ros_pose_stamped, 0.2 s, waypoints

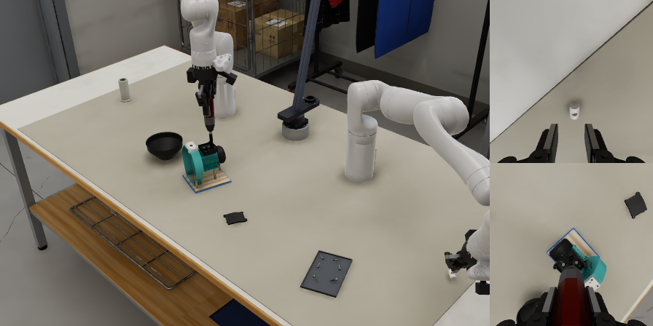R 401 -5 272, -1 0 -100, 87 50 0, 30. L 311 825 76, -34 -37 -86, 69 -72 4, 28. Camera 1416 1238 1095, -57 -61 -54, -71 70 -4
right_pose: {position: {x: 0.4008, y: -0.0050, z: 0.2719}, orientation: {x: -0.499, y: -0.866, z: 0.002, w: 0.002}}
right_gripper: {position: 0.0302}
left_pose: {position: {x: 0.3105, y: 0.8248, z: 0.0760}, orientation: {x: 0.898, y: 0.355, z: -0.234, w: 0.112}}
left_gripper: {position: 0.0285}

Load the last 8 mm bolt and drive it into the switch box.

right_pose: {position: {x: 0.4009, y: -0.0056, z: 0.2686}, orientation: {x: -0.501, y: -0.865, z: 0.002, w: 0.002}}
right_gripper: {position: 0.0192}
left_pose: {position: {x: 0.3103, y: 0.8249, z: 0.0760}, orientation: {x: 0.898, y: 0.355, z: -0.234, w: 0.112}}
